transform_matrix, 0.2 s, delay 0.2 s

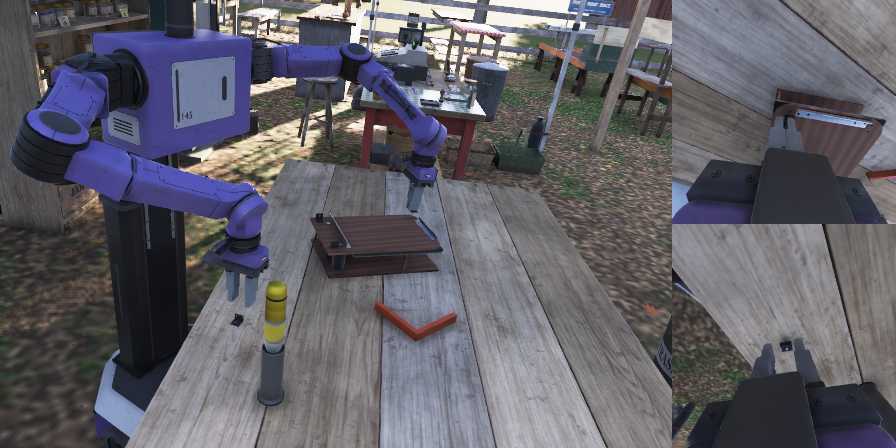R 423 -196 54, 0 0 -100, 98 19 0, 30. L 543 382 113, -3 -3 -100, 74 -67 0, 4. Base. Camera 1010 -873 685, -44 78 -45, 84 53 10
right matrix: -0.193 0.981 0.003 0.423 0.981 0.193 0.001 -0.196 0.000 0.003 -1.000 0.054; gripper: 0.030
left matrix: 0.669 0.743 -0.027 0.543 0.742 -0.670 -0.029 0.382 -0.040 -0.001 -0.999 0.113; gripper: 0.004
base: 0.000 0.000 0.000

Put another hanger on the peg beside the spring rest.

left matrix: 0.669 0.742 -0.028 0.542 0.742 -0.670 -0.029 0.381 -0.040 -0.001 -0.999 0.097; gripper: 0.005
